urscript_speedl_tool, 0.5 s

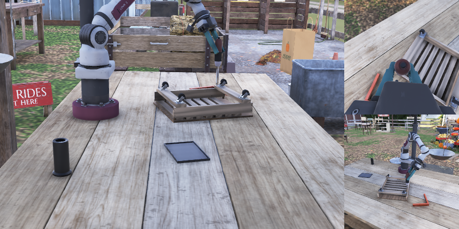R 198 262 1845, 43 81 -40, -69 1 -73, 29. Camera 475, 1 28 96, 100 -2 0

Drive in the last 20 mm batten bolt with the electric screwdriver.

speedl(in_tool([-0.002, 0.001, 0.005, 0.00, 0.00, 0.00]), a=5)
rq_move(255)
